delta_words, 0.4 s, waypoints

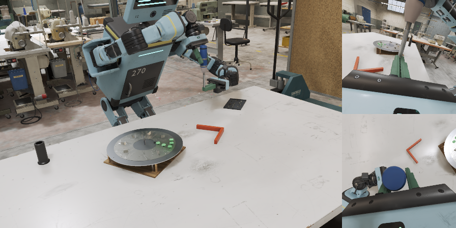R 138 344 1442, 34 87 -37, -74 0 -67, 34. L 144 489 1447, -74 0 -67, -67 0 74, 1. Base. Camera 645, -2 39 92, 100 6 0

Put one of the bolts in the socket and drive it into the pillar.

R left 1 up 3 close 34 L up 1 tipaway 0 close 1 B500500500
